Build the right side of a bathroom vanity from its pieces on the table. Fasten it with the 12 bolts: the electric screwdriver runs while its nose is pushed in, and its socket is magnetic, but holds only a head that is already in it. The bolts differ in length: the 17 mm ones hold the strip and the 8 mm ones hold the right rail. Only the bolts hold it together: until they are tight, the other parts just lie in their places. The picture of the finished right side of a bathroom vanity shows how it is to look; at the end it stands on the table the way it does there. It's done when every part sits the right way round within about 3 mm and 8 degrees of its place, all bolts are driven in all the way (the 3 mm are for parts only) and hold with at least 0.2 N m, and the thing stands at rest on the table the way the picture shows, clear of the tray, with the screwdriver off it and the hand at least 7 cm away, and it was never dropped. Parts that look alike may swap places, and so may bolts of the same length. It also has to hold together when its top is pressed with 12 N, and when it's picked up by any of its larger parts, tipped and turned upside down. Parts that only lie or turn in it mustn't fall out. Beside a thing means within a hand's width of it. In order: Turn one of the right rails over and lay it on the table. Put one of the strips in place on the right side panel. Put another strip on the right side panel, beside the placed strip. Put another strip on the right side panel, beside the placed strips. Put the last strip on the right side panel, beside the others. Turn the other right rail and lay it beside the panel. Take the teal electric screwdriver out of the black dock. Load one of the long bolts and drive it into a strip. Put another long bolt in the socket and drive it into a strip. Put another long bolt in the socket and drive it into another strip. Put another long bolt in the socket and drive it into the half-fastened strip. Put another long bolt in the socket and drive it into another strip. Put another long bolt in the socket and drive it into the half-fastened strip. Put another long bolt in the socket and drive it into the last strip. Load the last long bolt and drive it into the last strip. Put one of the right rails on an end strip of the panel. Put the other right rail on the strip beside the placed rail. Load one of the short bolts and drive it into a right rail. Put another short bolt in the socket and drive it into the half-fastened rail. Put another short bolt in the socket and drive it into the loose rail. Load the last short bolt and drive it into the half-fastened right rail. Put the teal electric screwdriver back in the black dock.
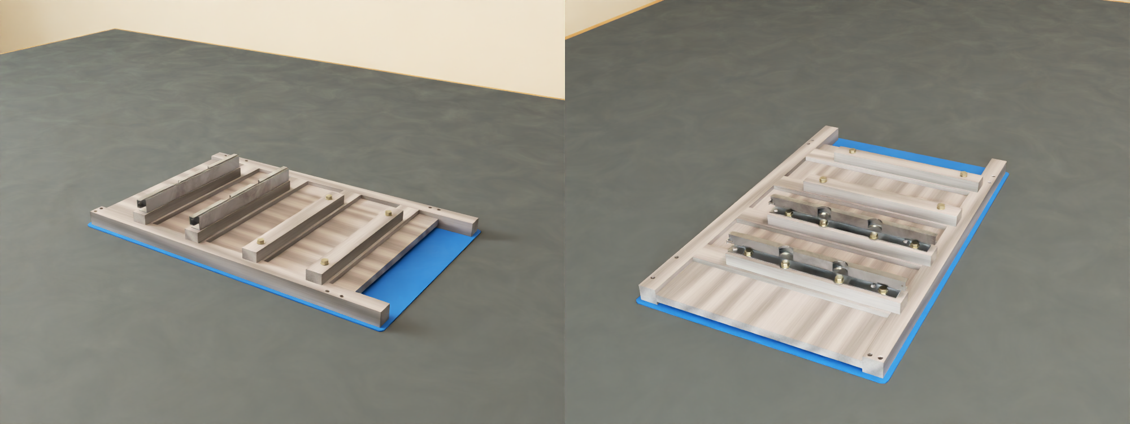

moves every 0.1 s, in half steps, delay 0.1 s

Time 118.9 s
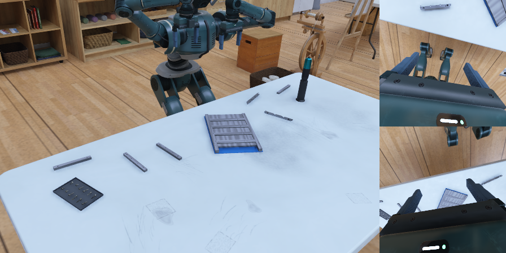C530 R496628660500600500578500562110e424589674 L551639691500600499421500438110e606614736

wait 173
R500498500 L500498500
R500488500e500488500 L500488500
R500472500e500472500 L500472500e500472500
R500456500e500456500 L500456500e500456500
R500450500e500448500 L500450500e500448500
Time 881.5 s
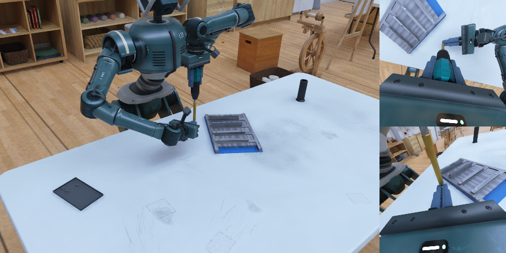C530 R507682565540527588591499459002e415644531 L506639566501600499423500437033e555585623

L501498502501538502500
L500498500501538502500
L498498501501538502500
L500500500501536502500
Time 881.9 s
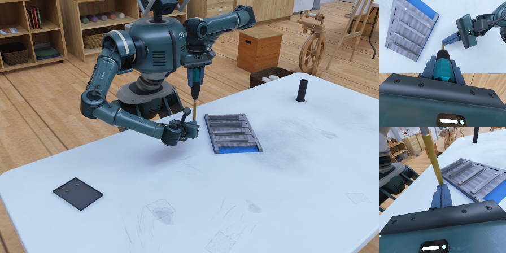C530 R507682565539527588591499459001e415644531 L506639567500600499408500461033e557587623

hold
L501498502501500502500
L498496501500494500500
L498494501
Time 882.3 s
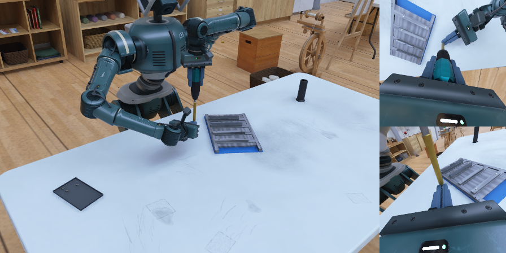C530 R507682565539527588591499459002e415644531 L506639567500600499404500471033e557588622

hold
L500496500501498502500
hold
hold
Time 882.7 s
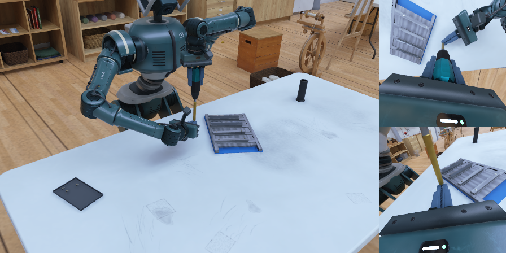C530 R507682565539526588591499459002e415644531 L506639567500600499405500470033e557588622

hold
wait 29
R500502500498500501515
R500502500498500501507
hold
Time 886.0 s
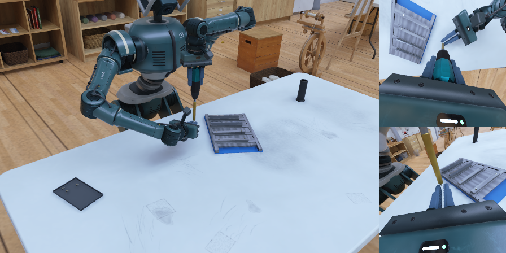C530 R507682565539527588591499459011e415644531 L506639567500600499405500470033e557588622

hold
R499498498
R495496491
R491494482
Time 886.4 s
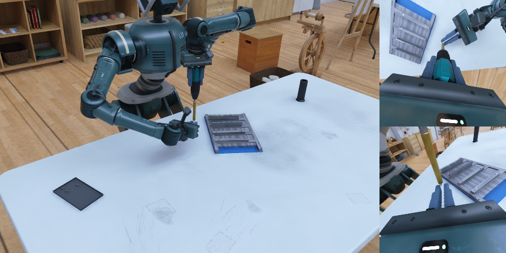C530 R507682565539527588591499459008e415644531 L506638567500600500405500470033e557588622

R485492472501502502500 L500494500
R478492467501504509500 L503492505
R472496470502506520500 L513496518e513492518
R469500476504508530500 L531502535
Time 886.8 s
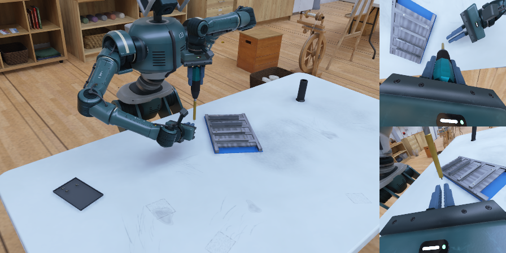C530 R503680559540529587590503457008e413643531 L507638568500600499405500470033e557588623

R466500478505512535500 L551512558
R465498477503512536500 L563520574
R465498477503512536500e476468498 L570524581e568512578
R465498477503514536500 L571524583
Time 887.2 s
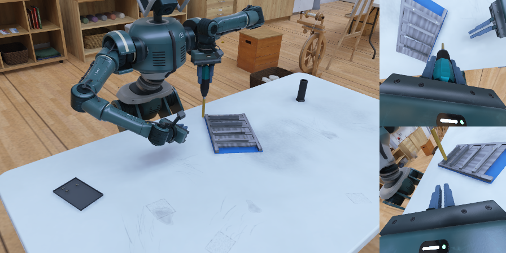C530 R496680554539536585583527451008e408638531 L518641580500600499405499470033e568589633

R464498475505516535500 L571522583
R461500474505514535500 L572522585e552524597
R461500474504516533500 L572522585
R459498475502516534500 L570522584
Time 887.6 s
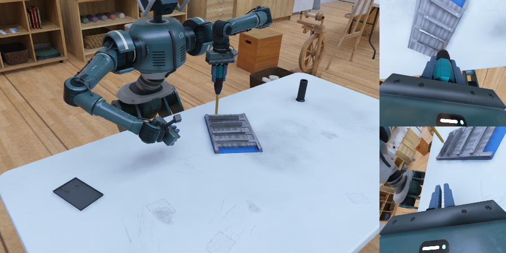C530 R488680548538544582567548443008e402633531 L533647598500600499405500469033e581593653

R460498477502516534500 L560518576
R462498476504518533500 L552516562e515524582
R463500473504520533500 L533516539
R463502473504520533500 L517518520
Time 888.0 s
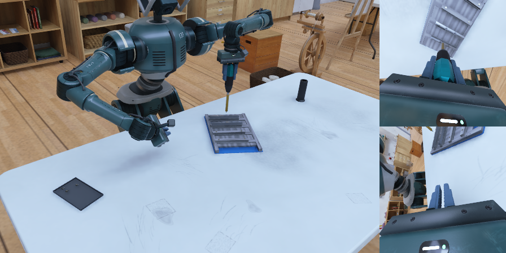C530 R479680542537552577542565436008e395628533 L546652614500600499405500469033e588601676

R463504473502520531500 L507518508
R463502473502520531500 L503514501
R462502476502520531500 L499508498
R461502474502520531500
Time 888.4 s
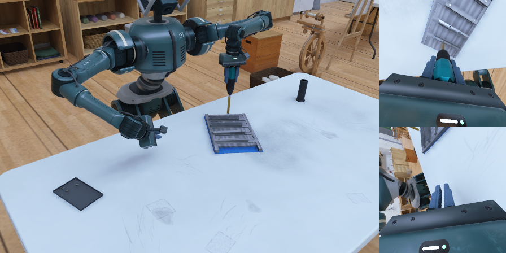C530 R471680537535559573515573433008e391626535 L547655614500600499405500469033e588603677

R463502473501522529500
R461502474501524529500 L500498500
R461504474501524529500
R463506473501524529500
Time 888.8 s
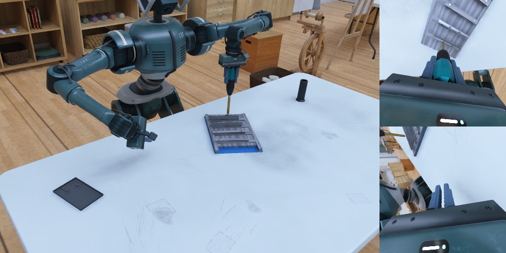C530 R463681532534565568491574434008e387624536 L547655614500600500405500470033e588603677

R463504473500524528500
R461504474500524528500e485486509
R460504473500526528500
R460506473500526528500
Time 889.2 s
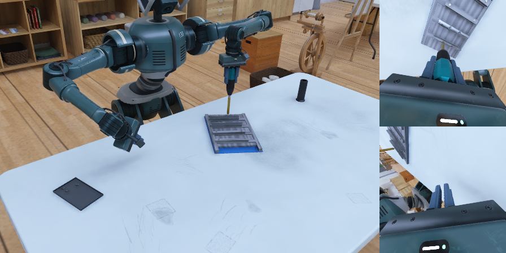C530 R455681526532571563464570439008e384622538 L547655614500600500405500470033e588602677

R461508474500528528500
R464506475501528525500
R461506474501528525500
R461506474499528526500
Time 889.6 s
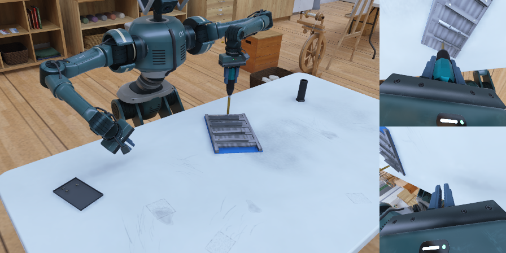C530 R447683521530577557439561450008e380621540 L547656615500600500405500469033e588602677

R464508475498528524500
R464508475500530523500
R464510475500530523500
R462510476497530523500
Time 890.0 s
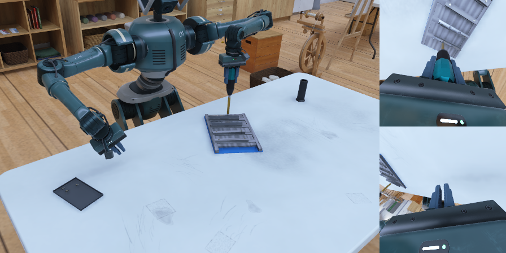C530 R439684515527582550419548465008e378621542 L547655614500600500405500469033e588602677

R462508476497530523500
R461508474499532522500
R463508473498532520500
R461508474498532520500
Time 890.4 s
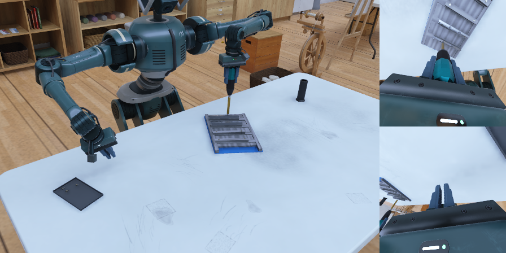C530 R430687509524587543406532488008e375621545 L547655614500600500405500469033e588602677

R461508474497532518500
R463510473497532518500
R463510473497532518500
R461508474497534518500
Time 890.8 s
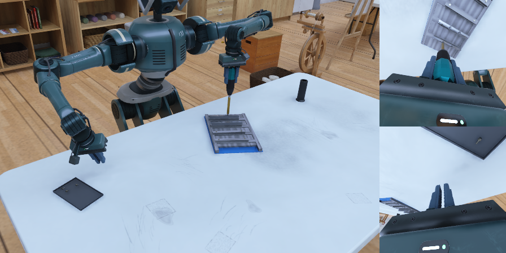C530 R424688504522591536402520508008e373621546 L547655614500600500405500470033e588602677

R461508474496534516500
R463510473496534516500
R463514473496534516500
R463518473495534515500
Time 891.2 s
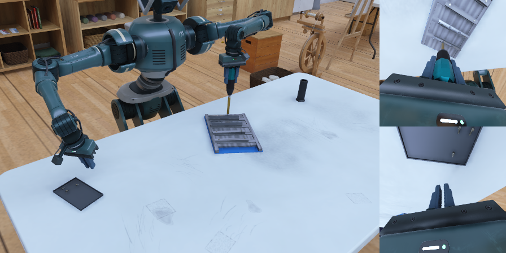C530 R415690498518594529406509532008e372621547 L547655614500600500405500470033e588602677

R463528473496532512500
R466538478497528511500
R475538482496522509500
R484532489497516507500
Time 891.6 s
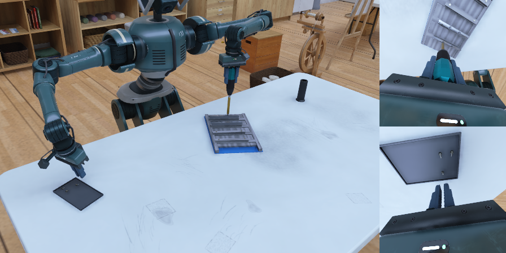C530 R408697493516596523415501553008e372622547 L547655614500600500405500470033e588602677

R492520495
R497510499
hold
hold
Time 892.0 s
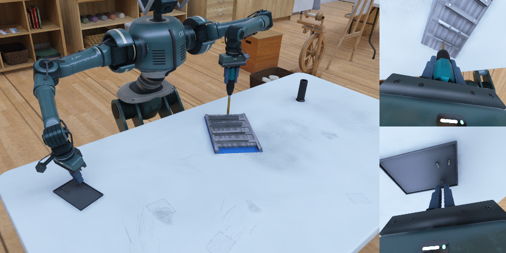C530 R407701492515597521418500557008e372623546 L547655614500600500405500469033e588602677

hold
R500500500
hold
hold
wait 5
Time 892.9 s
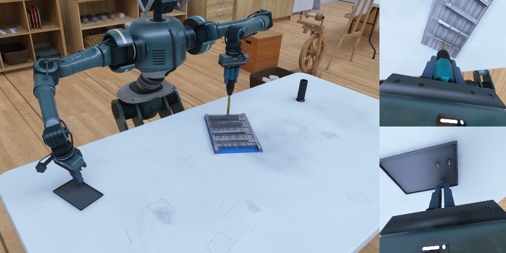C530 R407701492515597521418500557008e372623547 L547655614500600500405500470033e588602677

hold
hold
hold
hold
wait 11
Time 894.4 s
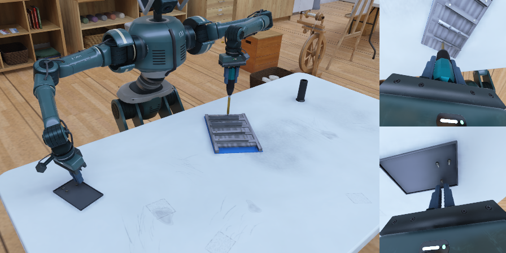C530 R407701492515597521418500557008e372623547 L547655614500600500405500470033e588602677

hold
hold
hold
hold
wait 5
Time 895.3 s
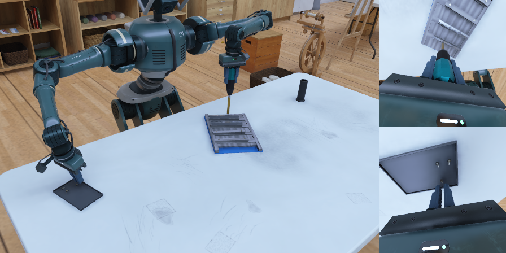C530 R407701492515597521418500557008e372623546 L547655614500600500405500470033e588602677

hold
hold
hold
hold
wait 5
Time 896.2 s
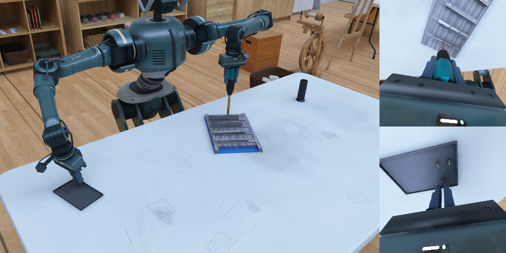C530 R407701492515597521418500557008e372623547 L547655614500600500405500470033e588602677

hold
hold
hold
hold
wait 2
